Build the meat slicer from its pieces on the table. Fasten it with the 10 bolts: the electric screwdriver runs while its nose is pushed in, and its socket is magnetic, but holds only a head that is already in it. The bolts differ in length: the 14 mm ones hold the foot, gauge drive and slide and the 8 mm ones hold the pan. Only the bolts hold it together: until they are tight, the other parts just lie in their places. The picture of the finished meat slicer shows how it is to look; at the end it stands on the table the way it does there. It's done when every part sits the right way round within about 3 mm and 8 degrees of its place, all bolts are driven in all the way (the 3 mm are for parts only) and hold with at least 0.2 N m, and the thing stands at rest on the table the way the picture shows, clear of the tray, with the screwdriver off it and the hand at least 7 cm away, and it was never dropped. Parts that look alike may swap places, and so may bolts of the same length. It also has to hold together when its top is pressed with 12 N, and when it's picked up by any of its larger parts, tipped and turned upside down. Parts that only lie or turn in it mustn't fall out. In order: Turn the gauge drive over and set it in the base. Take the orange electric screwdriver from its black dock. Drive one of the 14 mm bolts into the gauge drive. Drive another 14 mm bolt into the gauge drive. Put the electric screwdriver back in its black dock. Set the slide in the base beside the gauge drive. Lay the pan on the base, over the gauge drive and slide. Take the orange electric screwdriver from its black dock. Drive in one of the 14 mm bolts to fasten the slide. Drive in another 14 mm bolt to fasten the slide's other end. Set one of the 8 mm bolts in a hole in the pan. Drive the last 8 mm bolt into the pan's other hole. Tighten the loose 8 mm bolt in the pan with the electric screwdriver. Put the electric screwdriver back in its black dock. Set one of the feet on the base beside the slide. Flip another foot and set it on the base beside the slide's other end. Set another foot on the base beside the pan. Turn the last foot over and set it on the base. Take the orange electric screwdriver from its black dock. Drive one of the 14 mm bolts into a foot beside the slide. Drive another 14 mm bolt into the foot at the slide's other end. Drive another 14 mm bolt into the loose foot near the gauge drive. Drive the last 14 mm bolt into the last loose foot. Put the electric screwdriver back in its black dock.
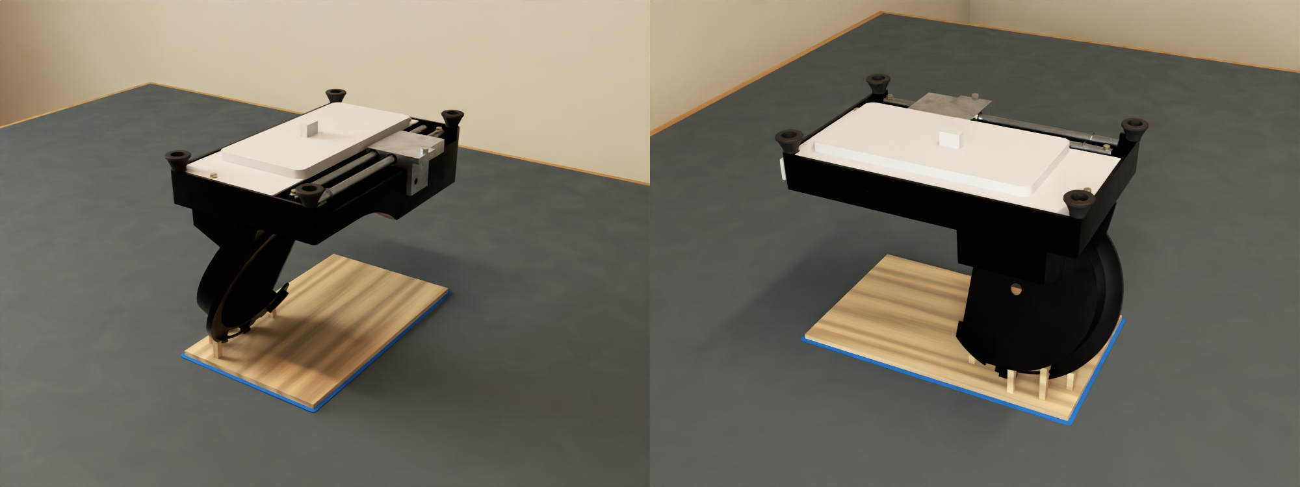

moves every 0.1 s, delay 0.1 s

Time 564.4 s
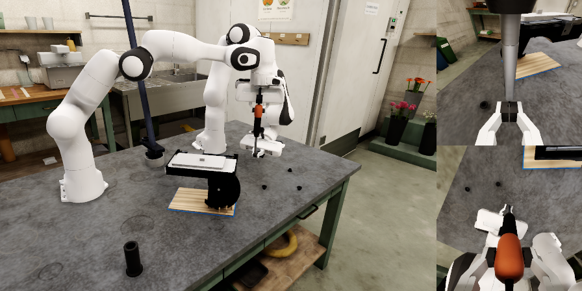C525 R542582514500600499401500510034e423533494 L542634514454527416412500548002e530509586

R501500500500487500500
R500500500501487499500
R500500500501487499500
R500500500501487499500
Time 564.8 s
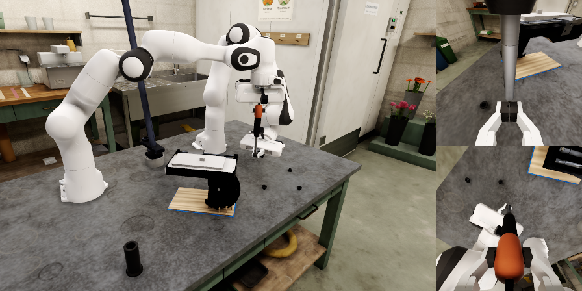C525 R541582514500600498400500490034e423533494 L542634514454527416412500548002e530509586

R501501500501487500500
R500500500501487500500
R500500501500487499500
R500498500501486499500
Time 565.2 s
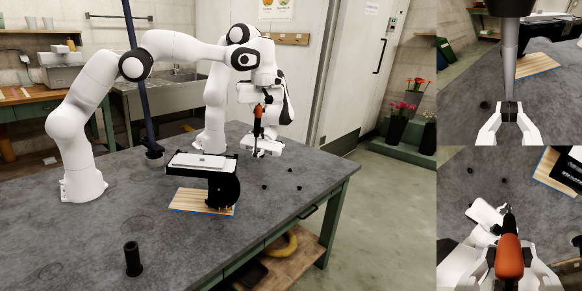C525 R541582513500600499404500471034e423533493 L542634514454527416412500548002e530509586

R501499500501486500500
R501499500501488500500
R500499501500496500500e499499503
R500500500500504499500
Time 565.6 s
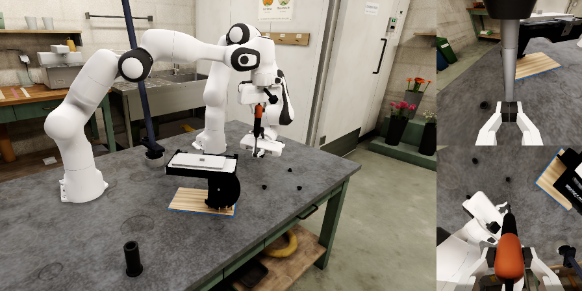C525 R542582513501600499411500454034e423533493 L542634514454527416412500548001e530509586

R500500500500508500500
R501500500500508500500
hold
hold
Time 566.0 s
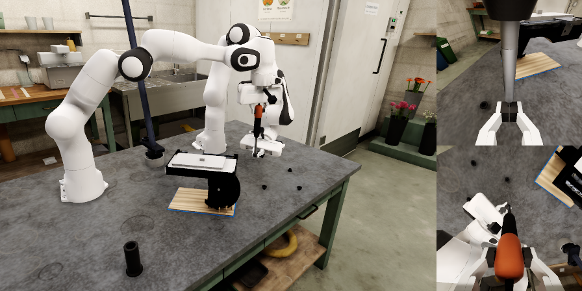C525 R542583513500600499407500463034e423533494 L542634514454527416412500548001e530509586

R500499500
R500498500
R500497500
hold
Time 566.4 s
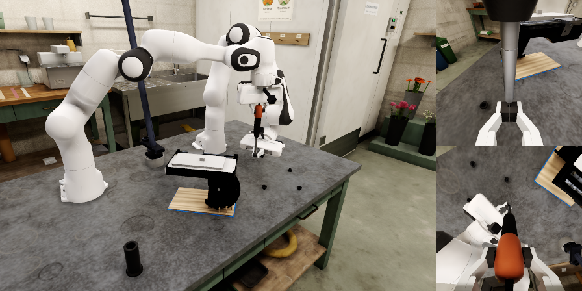C525 R542582513500600499407500463034e423533494 L542634514454527416412500548001e530509586

hold
hold
hold
hold
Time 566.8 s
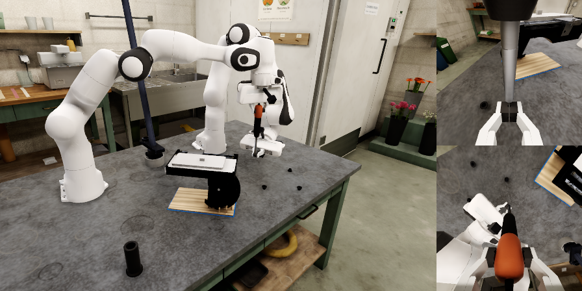C525 R542582513500600499407500463034e423533494 L542634514454527415412500548001e530509586

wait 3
R500499500
R500501500
R500502500
hold
L500500500500500500514
L500500500500500500508
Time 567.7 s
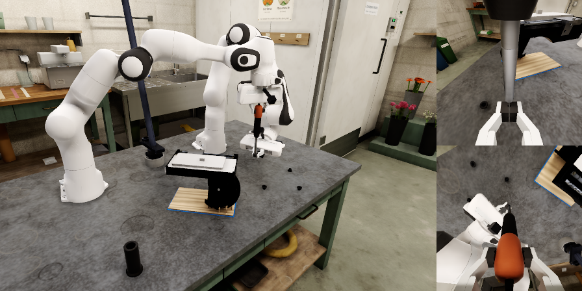C525 R542583513501600499407500463034e423533493 L542634514454527416412500548001e530509586

hold
hold
hold
hold
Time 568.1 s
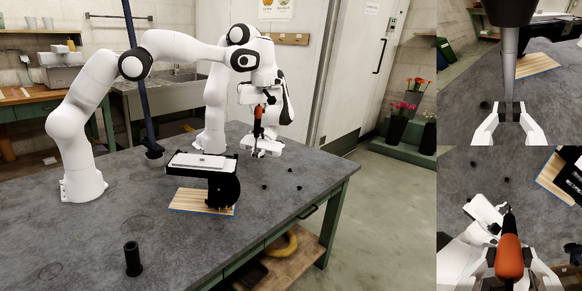C525 R542583513501600499407500463034e423533494 L542634514454527416412500548009e530509586

R500498500
R500496500
R500495500
R500495500 L500500502
R499493500 L502500506
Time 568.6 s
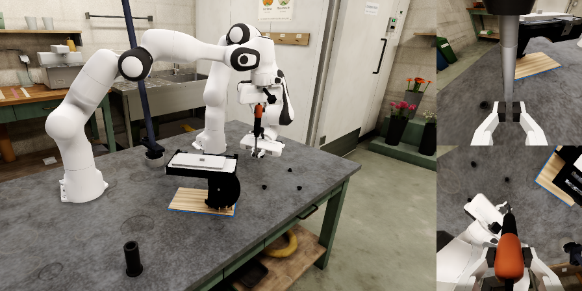C525 R542582514501600499407500463034e423533493 L542634514454527416412500548009e530509586

R499489500 L506499512
R500487500 L509499517
R501489500 L510500518
R501493500 L508501515
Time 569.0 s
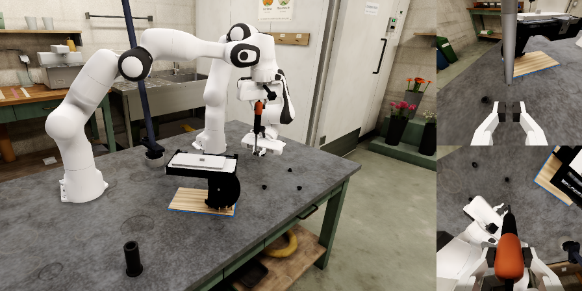C525 R541578513501600499407500463034e424534493 L545634519454527416412500548009e531509588

hold
L501500502
hold
hold
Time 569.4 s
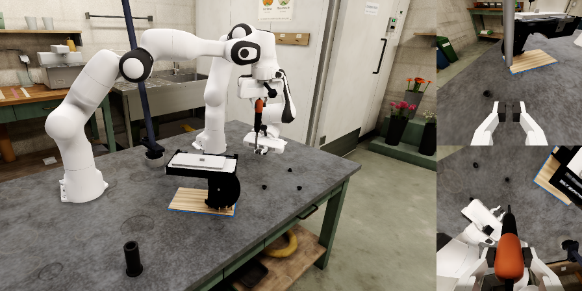C525 R542577514501600499407500463034e424534493 L547634522454527416412500548009e531509589

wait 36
R500499499 L500500500500500499500
R499497495 L500500501501502498500
R497495489 L501499504502504496500
R495491478 L502497508504509492500
R494488469 L503496512505513489500
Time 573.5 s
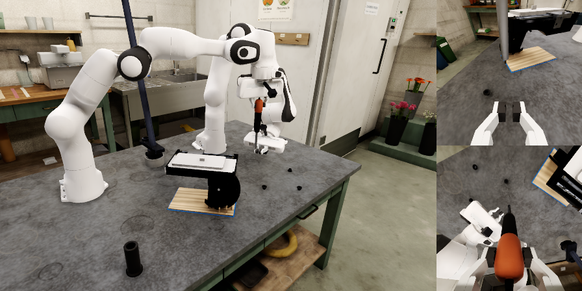C525 R540575509501600499407500463034e422531492 L547634524450532419416504554009e528508589

R492486461 L504494515507517486500
R489486459 L505493517508518484500
R488486455500501500500 L508491517508518483500
R487487454 L509490518508518483500
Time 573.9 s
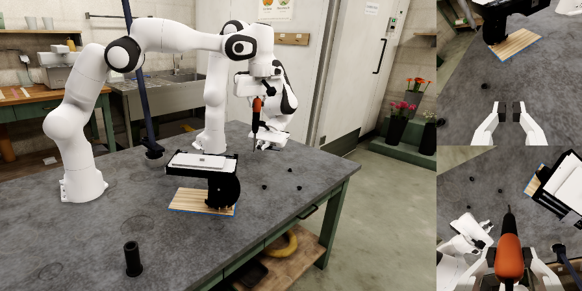C525 R535570492501600499407501463034e415523486 L550631531442551437434516574009e519504589

R483487454 L512487519509518483500
R480486454 L515485519509518482500
R477486455 L518484518509518482500
R476488457 L520482517509517481500
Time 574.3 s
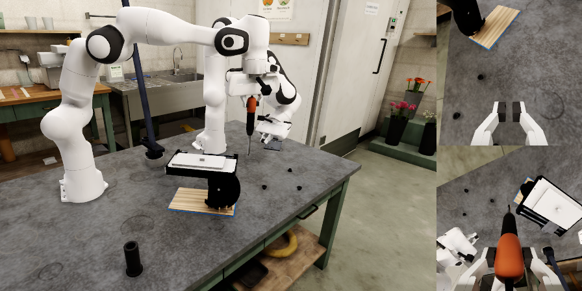C525 R526565473501600499407501463034e406515480 L557625538444572459461521590009e507501590

R475489461 L521479517509517481500
R475491464 L522477516508516480500
R479496472 L524474515508516480500
R485502480 L525470514509516480500e468500497
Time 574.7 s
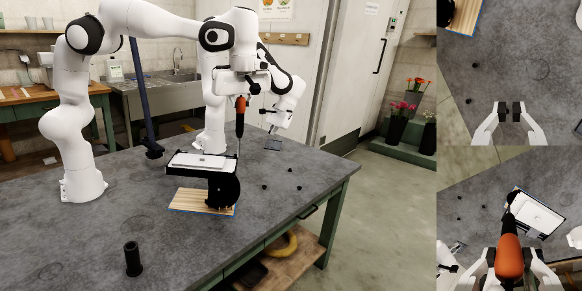C525 R516562458501600499407501464034e396509476 L567615545461589479489518598009e495500591

R492505490 L527468514509515480500
R497504494 L527467513508514479500
L525466512507513480500
R500500499 L522466510507512482500
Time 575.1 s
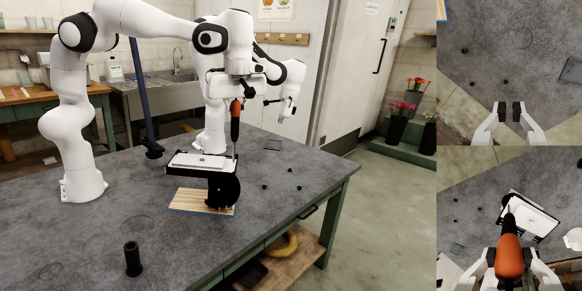C525 R513564455501600499407500464034e395508476 L578601550486599494514508599009e482501591

R500499500 L516474507505509487500
L510483504503506492500
L504492502502502496500
L502497500
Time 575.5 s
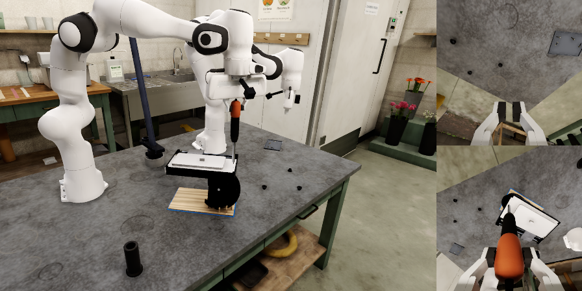C525 R513564455501600499407500464034e395508476 L583593551500600499524501597009e476502591

hold
hold
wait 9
R500500500
R501502501
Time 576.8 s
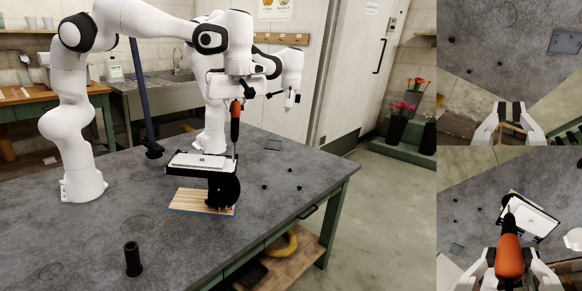C525 R513564455501600499407501464034e395508476 L583593551500600499524501597009e476502591

R501505501
R501507501
R501508501
R500506501
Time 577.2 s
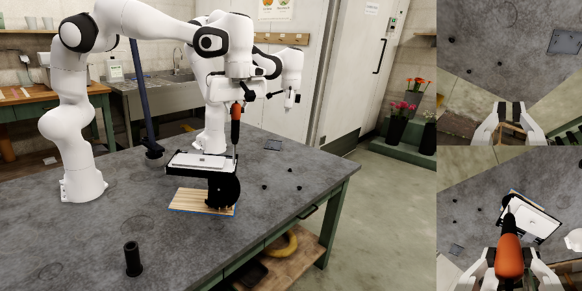C525 R514567456501600499407501464034e395508476 L583593551500600499524501597009e476502591

hold
R500500500
R500500500
R499501500
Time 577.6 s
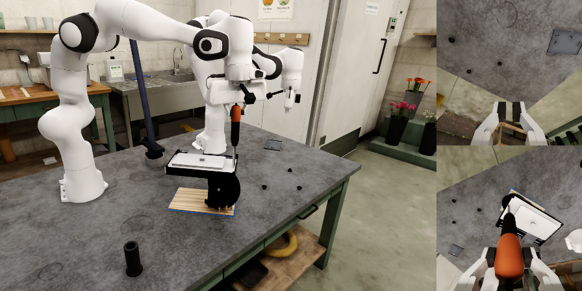C525 R514568456501600499407500464034e395508476 L583593551500600499524501597009e476502591

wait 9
R500500500
R500499500
R500498500
R500497501
hold
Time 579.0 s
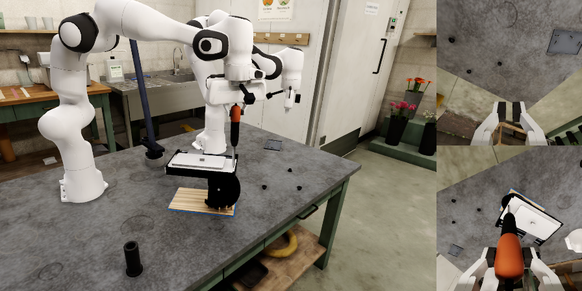C525 R513568456501600499407500464034e395508476 L583593551500600499524501597009e476502591

hold
hold
R500500500
R500501500
R500501500
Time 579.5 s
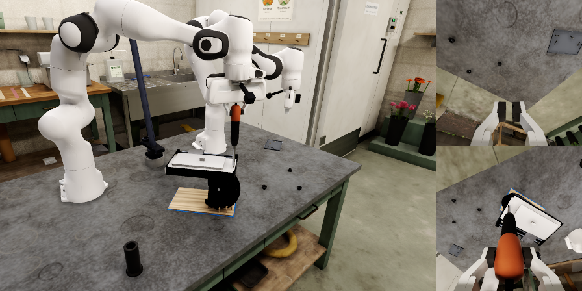C525 R514568456501600499407500464034e395508476 L583593551500600499524501597009e476502591

R500501500
hold
R500500501
hold
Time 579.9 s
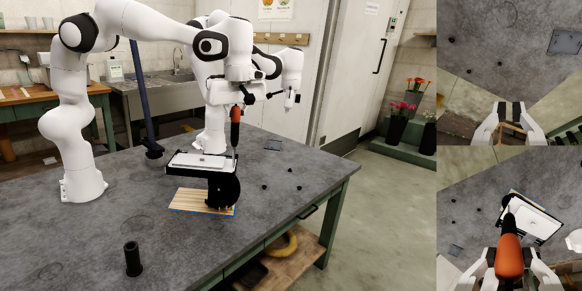C525 R514569456501600499407501464034e395508476 L583593551500600499524501597009e476502591

hold
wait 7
R499499499
R499499498
hold
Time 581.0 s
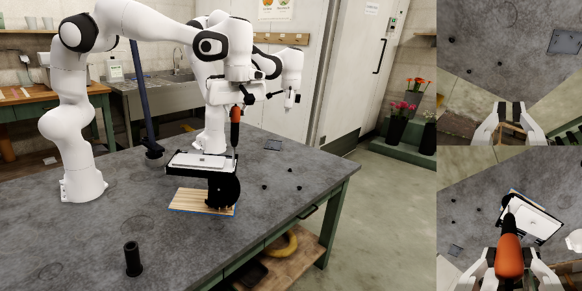C525 R513569456501600499407501464034e395508476 L583593551500600499524501597009e476502591

R500500499
hold
R500501500
hold
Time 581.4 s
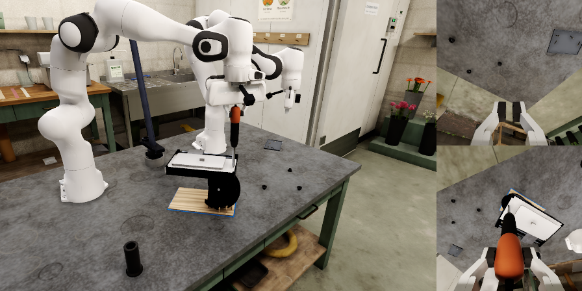C525 R513569456501600499407501464034e395508476 L583593551500600499524501597009e476502591

hold
hold
hold
hold
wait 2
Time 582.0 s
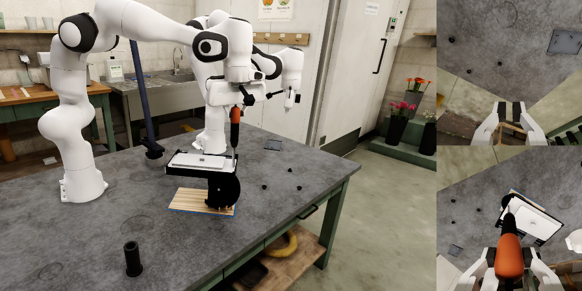C525 R513569456501600499407501464034e395508476 L583593551500600499524501597009e476502591

hold
R500498500
hold
R500498500
R499498501
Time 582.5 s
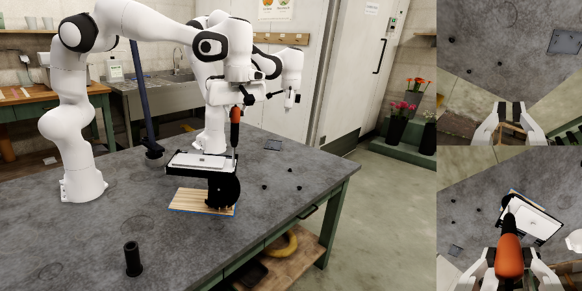C525 R513569456501600499407501464034e395508476 L583593551500600499524501597009e476502591

hold
hold
R500500500
R500501500
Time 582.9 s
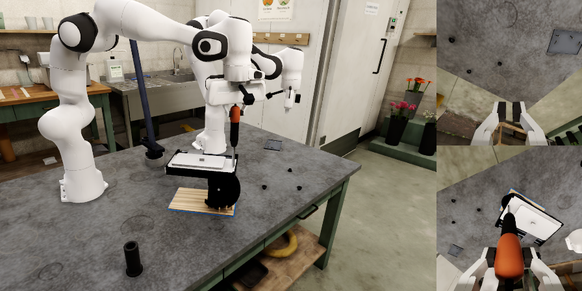C525 R513569456501600499407501464034e394508476 L583593551500600499524501597009e476502591

R500501500
R500501500
hold
hold
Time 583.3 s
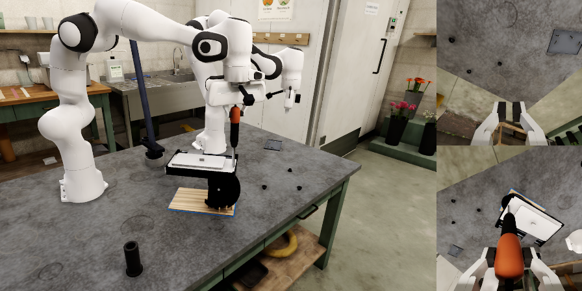C525 R513569456501600499407501464034e394508476 L583593551500600499524501597009e476502591

hold
hold
hold
hold
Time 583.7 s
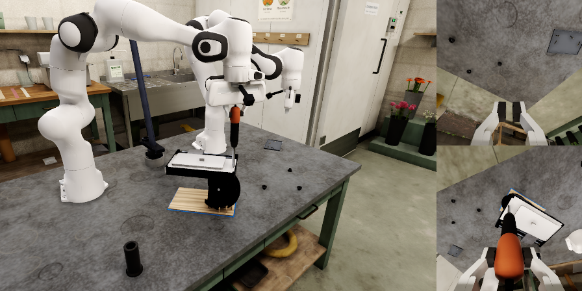C525 R513569456501600499407501464034e394508476 L583593551500600499524501597009e476502591

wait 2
R500500500
R500499500
R499498500
R499497500
hold
R500498499500500501500
hold
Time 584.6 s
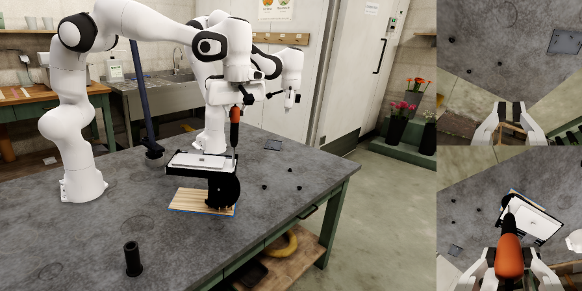C525 R513569456501600499407501464034e394508476 L583593551500600499524501597009e476502591

R500500500
hold
R500500500
R500500500
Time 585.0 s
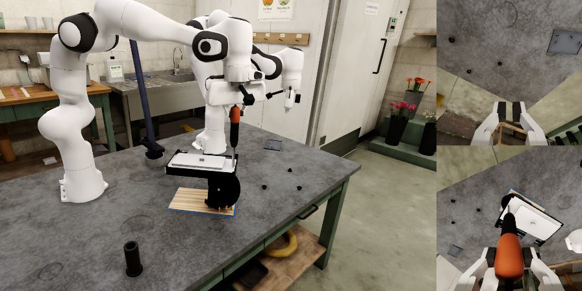C525 R513569456501600499407500464034e394508476 L583593551500600499524501597009e476502591

hold
hold
hold
hold
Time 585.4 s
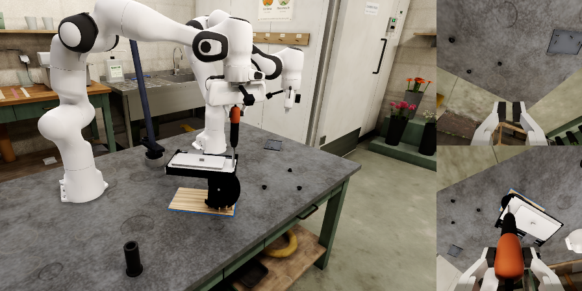C525 R513569456501600499407500464034e395508476 L583593551500600499524501597009e476502591

hold
hold
hold
R499499500
